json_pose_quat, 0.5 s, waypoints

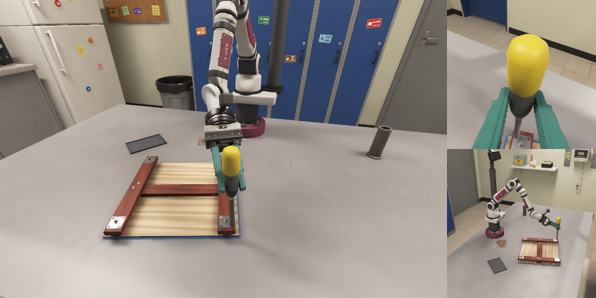R 565 79 158, 79 38 -49, 44 -90 -1, 29. Camera 867 158 434, -81 -26 -52, -29 96 -2
{"arm": {"position": [0.565, 0.079, 0.158], "rotation": [0.116, -0.840, -0.191, -0.494], "gripper": 0.029}}

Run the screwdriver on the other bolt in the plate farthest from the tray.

{"arm": {"position": [0.565, 0.079, 0.154], "rotation": [0.116, -0.841, -0.191, -0.493], "gripper": 0.000}}
